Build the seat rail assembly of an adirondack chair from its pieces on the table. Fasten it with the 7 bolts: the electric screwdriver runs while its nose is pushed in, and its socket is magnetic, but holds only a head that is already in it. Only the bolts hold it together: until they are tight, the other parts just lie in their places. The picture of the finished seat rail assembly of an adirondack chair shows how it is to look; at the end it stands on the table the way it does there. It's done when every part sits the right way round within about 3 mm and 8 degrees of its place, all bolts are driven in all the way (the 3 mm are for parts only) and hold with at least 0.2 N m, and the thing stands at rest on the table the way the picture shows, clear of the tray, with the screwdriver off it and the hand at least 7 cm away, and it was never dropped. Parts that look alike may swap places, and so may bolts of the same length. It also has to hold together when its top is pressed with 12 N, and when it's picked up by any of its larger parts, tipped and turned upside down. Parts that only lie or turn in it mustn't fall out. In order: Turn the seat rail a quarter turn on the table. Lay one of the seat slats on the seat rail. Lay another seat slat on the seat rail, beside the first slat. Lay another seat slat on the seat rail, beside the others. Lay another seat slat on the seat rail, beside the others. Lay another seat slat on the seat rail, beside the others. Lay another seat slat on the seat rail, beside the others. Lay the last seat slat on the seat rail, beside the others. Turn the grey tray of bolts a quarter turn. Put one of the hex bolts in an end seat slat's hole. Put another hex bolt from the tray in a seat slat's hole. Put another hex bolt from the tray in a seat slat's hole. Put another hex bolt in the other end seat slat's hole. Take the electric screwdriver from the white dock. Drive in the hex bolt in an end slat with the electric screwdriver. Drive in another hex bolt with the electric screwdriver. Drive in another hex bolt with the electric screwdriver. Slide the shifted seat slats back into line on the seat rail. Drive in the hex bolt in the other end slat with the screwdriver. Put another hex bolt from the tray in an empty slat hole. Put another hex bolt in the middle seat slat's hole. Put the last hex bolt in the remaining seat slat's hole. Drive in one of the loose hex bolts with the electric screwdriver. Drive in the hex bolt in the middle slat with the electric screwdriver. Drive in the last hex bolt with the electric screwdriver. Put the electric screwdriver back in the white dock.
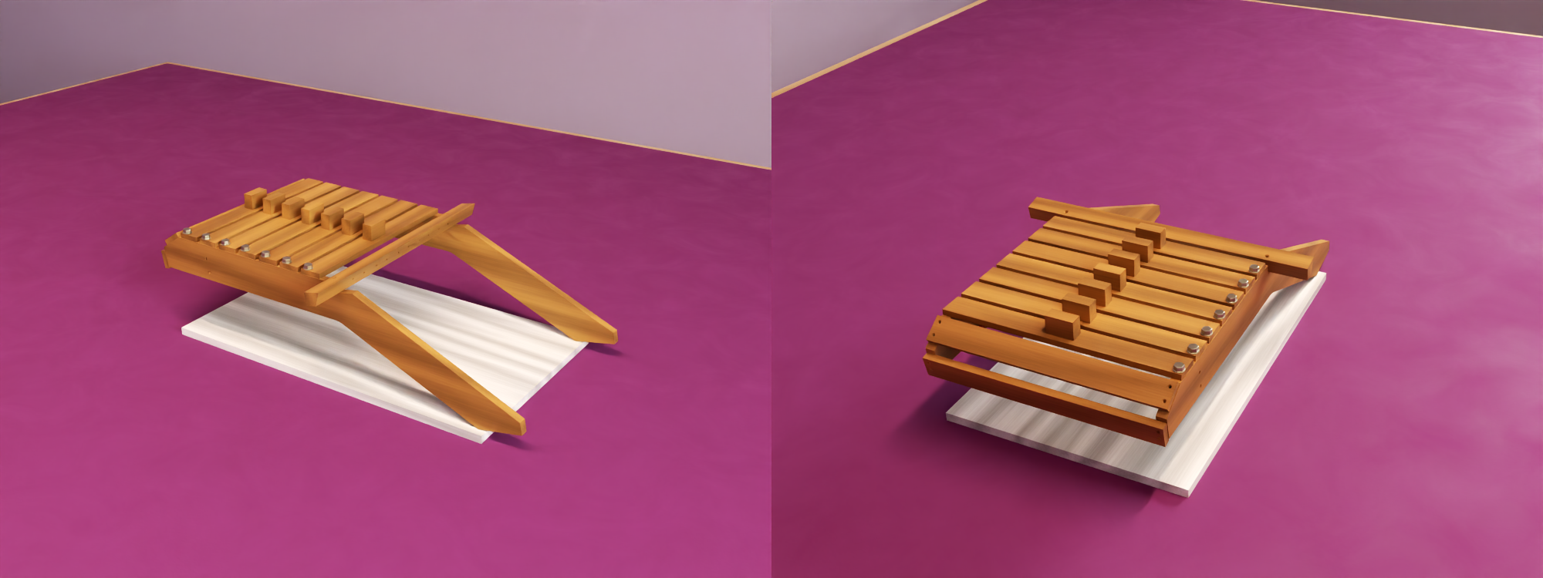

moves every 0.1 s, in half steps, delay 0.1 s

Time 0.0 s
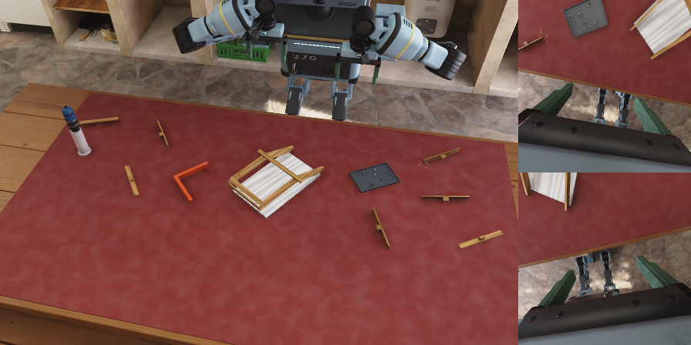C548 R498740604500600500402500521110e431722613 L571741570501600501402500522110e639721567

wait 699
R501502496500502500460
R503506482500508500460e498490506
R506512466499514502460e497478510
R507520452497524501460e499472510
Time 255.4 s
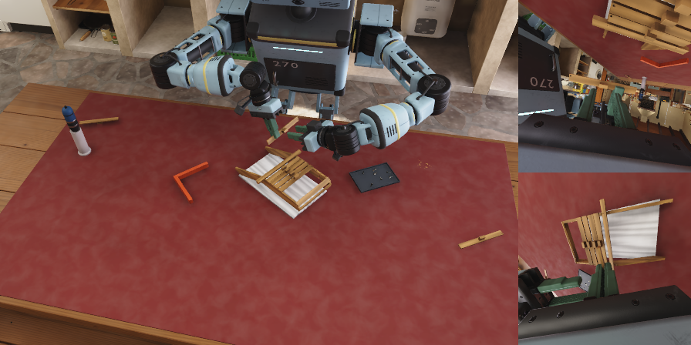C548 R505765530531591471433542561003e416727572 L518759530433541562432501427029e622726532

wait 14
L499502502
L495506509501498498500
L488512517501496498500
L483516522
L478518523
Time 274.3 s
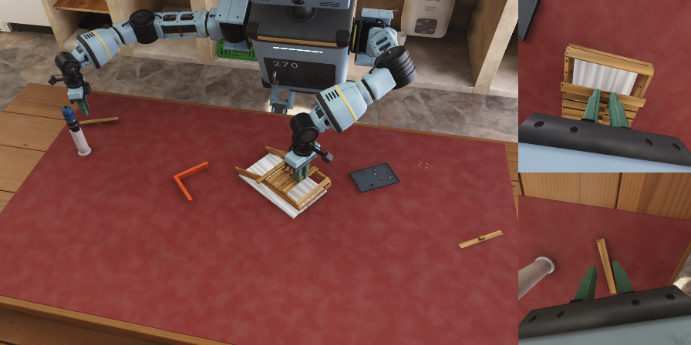C548 R321795603500600500486500599030e385728644 L524787504499600500428499431016e590700530

L501510498
L501504498
hold
hold
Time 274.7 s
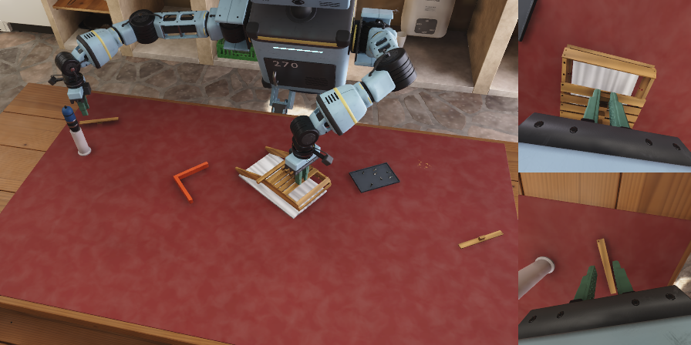C548 R321795603500600500486500599030e385728644 L525789504499600500428499431016e589701530

L500502500500500500515
L500502500500500500508
L500500500
hold
hold
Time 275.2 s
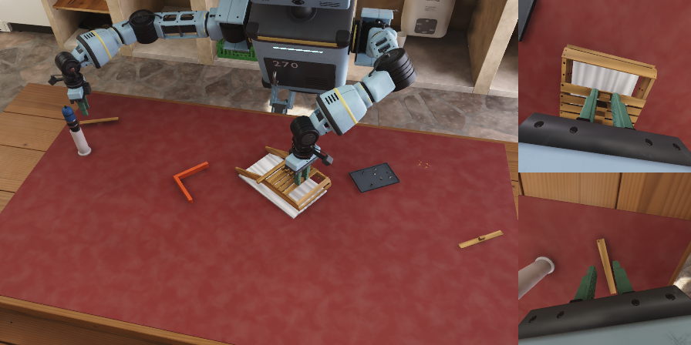C548 R321795603500600500486500599030e385728644 L525790504499600500428500431024e589701530

hold
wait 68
R500508500502500501500 L500496500
R501524498504500499500 L498488499
R501538498506500500500 L498476499
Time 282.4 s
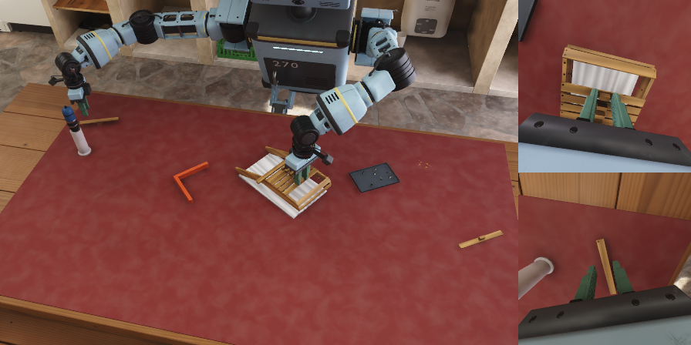C548 R321796603500600501486499599030e385729644 L525789504499600500428500431024e590701530

R500548500 L500464500
R497546501502500501500 L501460503
R500534500 L501466503
R500524500 L502478501
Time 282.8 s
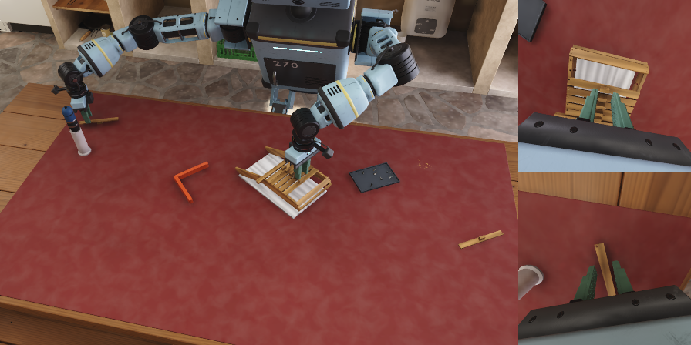C548 R321805603500600503486497599030e385732639 L525782504499600500428499431024e591698531

R500520500 L502490501
R501516498
hold
R500502500
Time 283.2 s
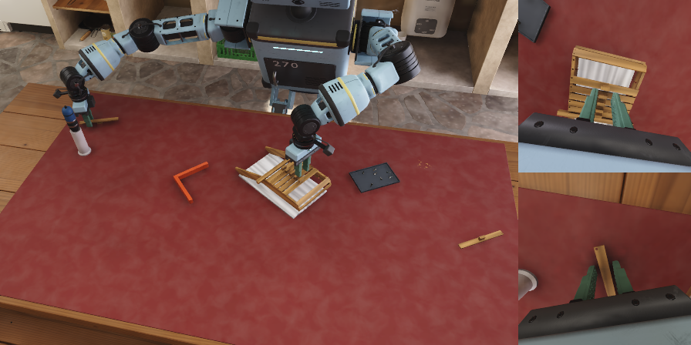C548 R321809602500600503486497599030e386734638 L525779504499600500428500431024e592696532

R500500500500500500479
hold
R500500500
hold
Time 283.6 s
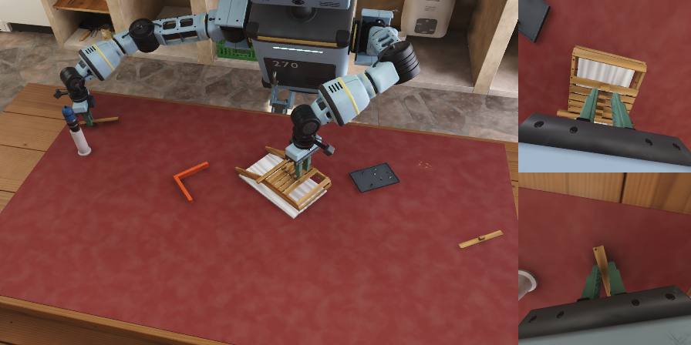C548 R321809603500600503486497599015e386734638 L525779504499600500428499431024e592696532

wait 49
R500498500 L500498500501500503505
R500486500 L497490501503498509500
R503472499 L498482506505498518500
R516458497501504498500 L497472510506498533500e563502505
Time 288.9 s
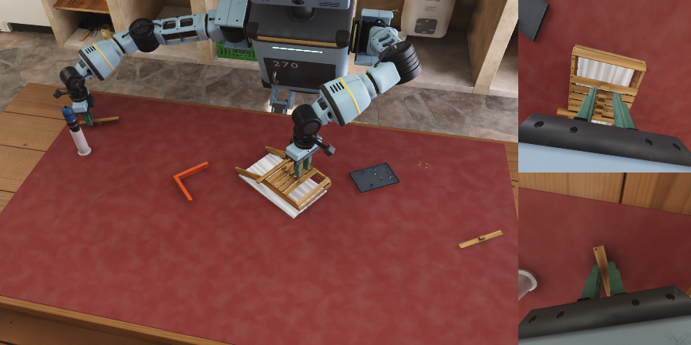C548 R321808602500600503486497599015e385733638 L524779504496600501428498431029e593697532

R535448490499506496500 L496466513511498545500
R562446477499508491500 L495460515513498554500
R585452463496512486500 L493458515515498559500
R597466457497514482500 L492460512516500562500
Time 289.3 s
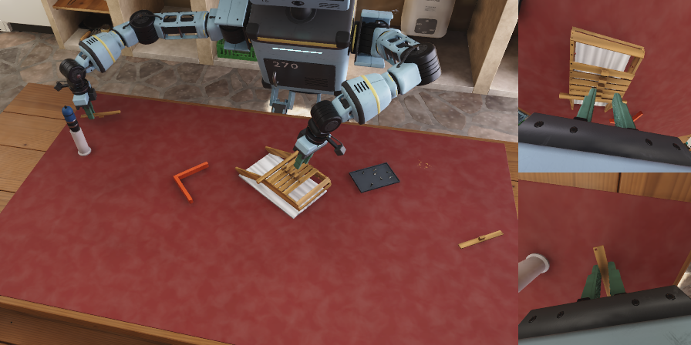C548 R328798600503600503490498599015e386729646 L523771507466594508433481429029e610700533

R597474457498516480500 L493460508516500562500e583568515
R593480464498516480500 L494458506516498562500
R589480469498518479500 L495456509516498562500
R587480468499518477500 L497460510517498560500
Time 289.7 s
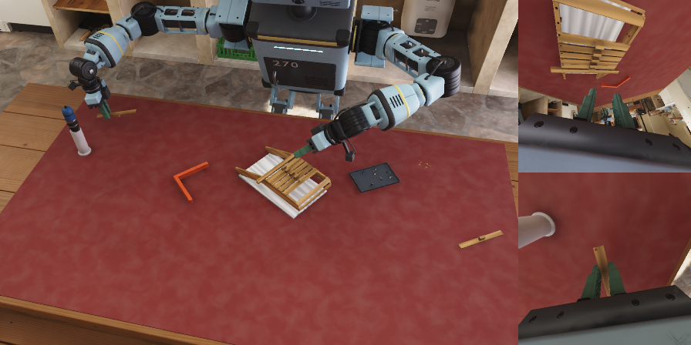C548 R348791591515599499501500600015e386724652 L522762509428567517447462425029e629714536

R589478463499520477500 L497452510515500559500
R590480461501520477500 L497452510515500559500
R592480459501520475500 L496450511516500557500
R592478459502520473500 L494454513514500548500
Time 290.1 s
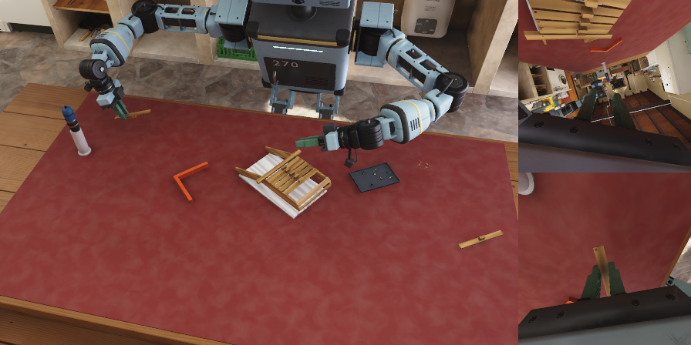C548 R367787584530595496515499599015e387723653 L521752510406528521467452419029e638733541

R587478462502520473500 L490462512511500539500e500550508
R587480462504520474500 L480476511506502523500
R590482459504518472500 L474490509
R590480459504518472500 L480494504501500503500
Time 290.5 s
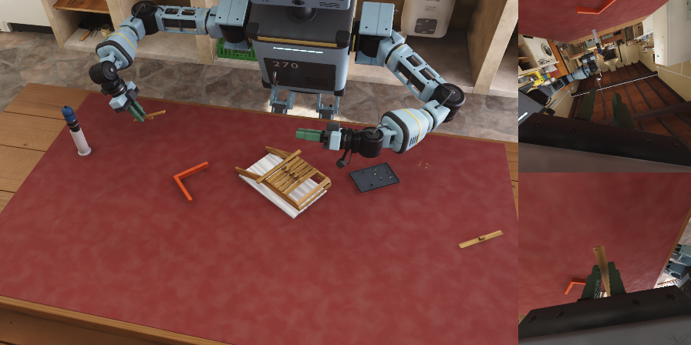C548 R387782575547588492529493595015e386725652 L519744513402500522481451415029e638744543

R588478460506520473500
R589476463506520473500 L499500502500500500500
R591478463507518471500
R589480463509516471500
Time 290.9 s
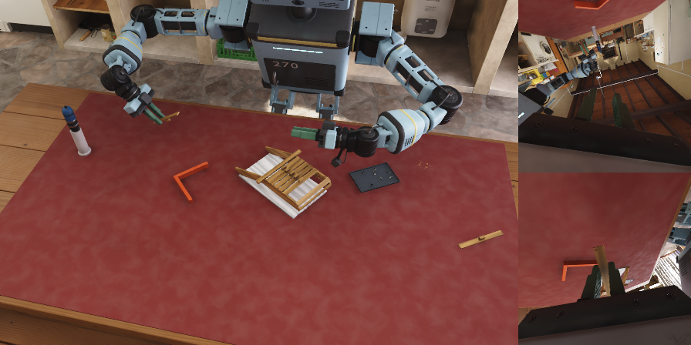C548 R406777566562577488540482590015e386726648 L517743513402499522481451415029e636744542

R589480463511516472500
R588478465511516472500
R588474465511516470500e498504474
R586474466511514470500
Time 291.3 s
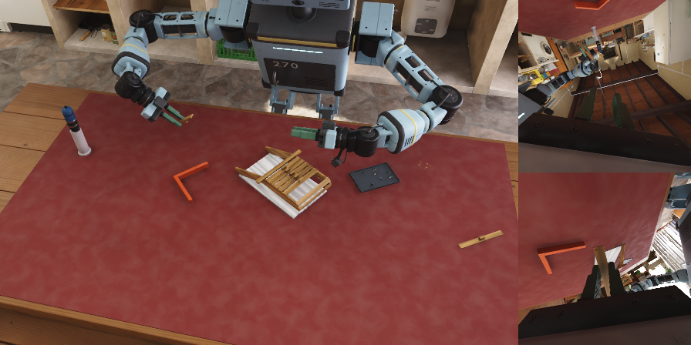C548 R426773559575564485545466583015e385729643 L517743513403499522481451415029e636744542

R582474467511512472500
R582478467513512473500
R584474465513512473500
R585472468513510473500e502514461
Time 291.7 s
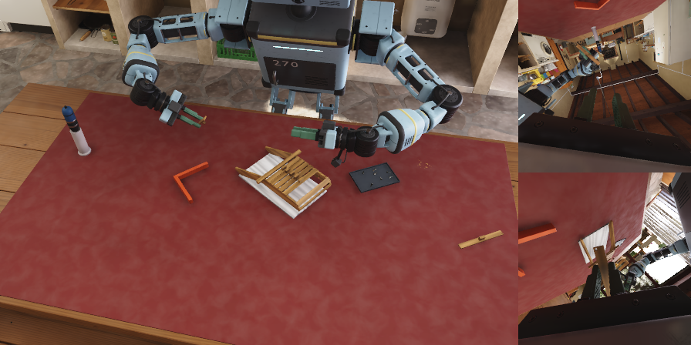C548 R444767551586548482544449574015e385731636 L517743513403499522481451415029e636743542

R587470468513508473500
R586468466513508473500
R585470463513508473500
R585474463512506474500
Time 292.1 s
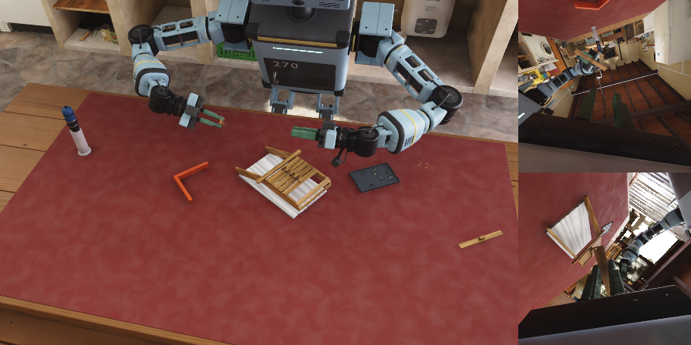C548 R463761544593531481536434566015e386735627 L517743513403499522481451415029e636744542

R585476463512506476500
R585476461512504476500e521522438
R587474462511504478500
R589474463510502480500
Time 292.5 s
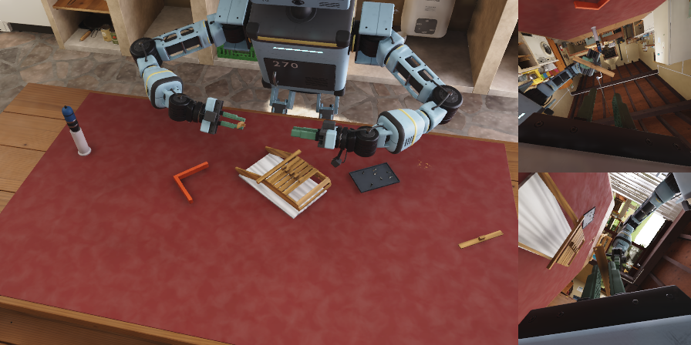C548 R482755536597516479525422558015e390741613 L517743513403499522481451415029e636744542

R587476462510502482500
R576476465509502484500
R563480471506502487500
R548486479505502491500
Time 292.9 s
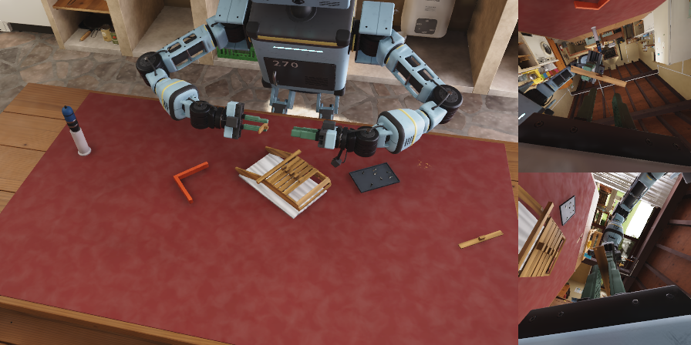C548 R500750527598504479514415551015e398746599 L517743513403499522481451415029e636744542

R536492486
R519496493501500498500
hold
hold
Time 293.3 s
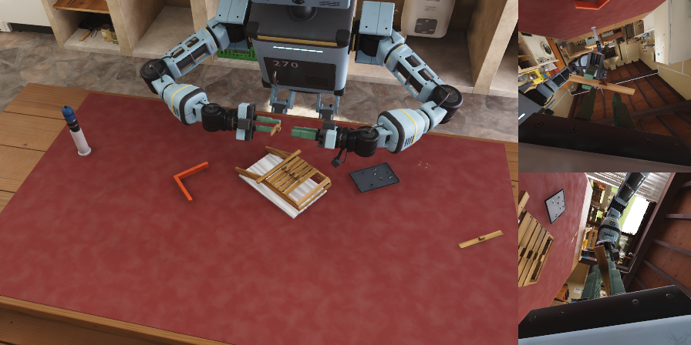C548 R508748524598500479511414549015e402748592 L517743513403499522481451415029e636744542

hold
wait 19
L493500502
L479502506499500502500
L470502510497502503500
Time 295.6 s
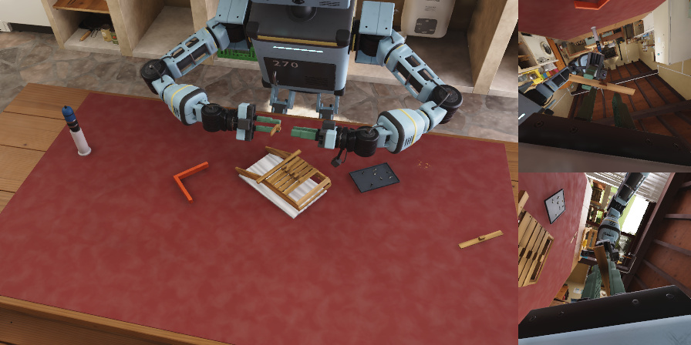C548 R508748524598500479511414549015e402748593 L516743513402499522481451415029e636744542

L465502510
L469502507499500502500
L475502507
L482500505
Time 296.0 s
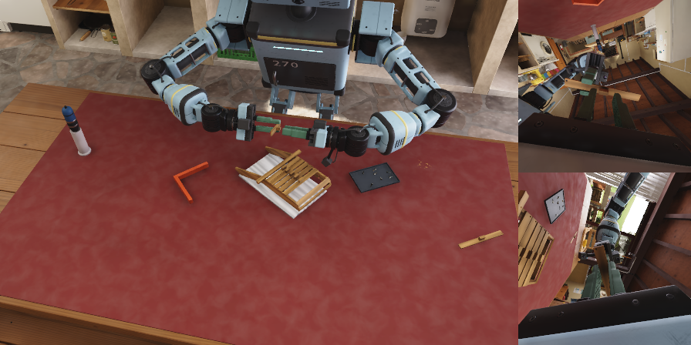C548 R508748524598500479511414549015e402748593 L510744515403498523481450416029e631746539

L486498506
L489498503
hold
hold
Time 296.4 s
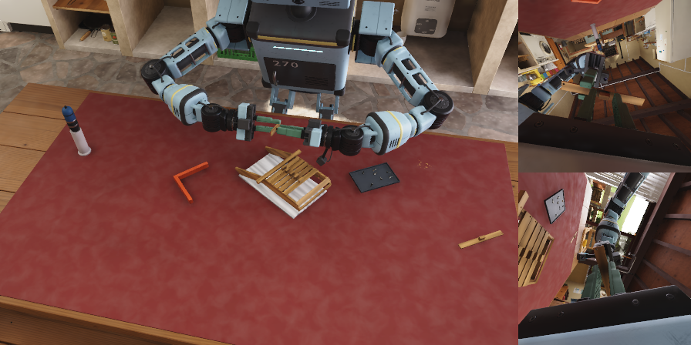C548 R508748524598500479511414549015e402748593 L506744516403497523481450416029e629746538

L500500500500500500480
hold
hold
L500500500
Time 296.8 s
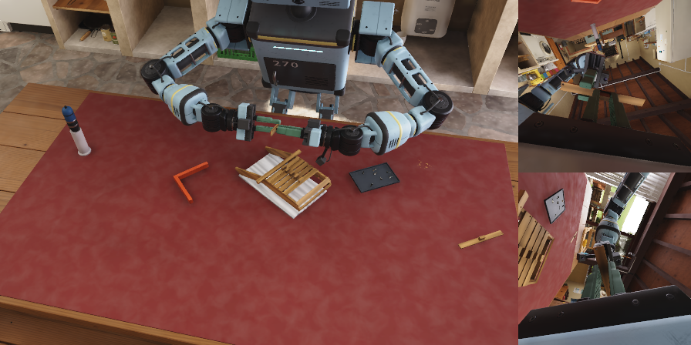C548 R508748524598500479511414549015e402748593 L506744517403497523481450416017e629746538

hold
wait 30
R500502500500500500515
hold
hold
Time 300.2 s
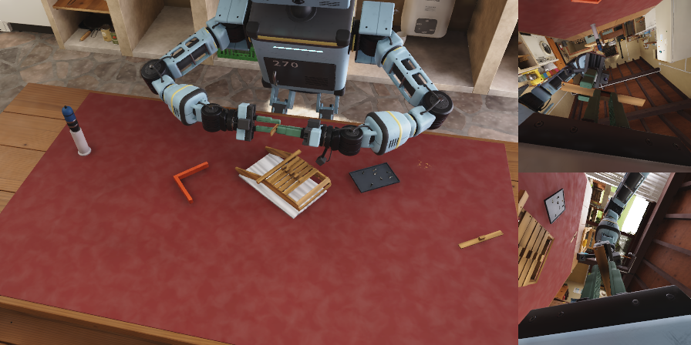C548 R508748524598500479511414549023e402748593 L506744517403498523481450416016e629746538

hold
R498498499
R489498503
R475500505
R457502510
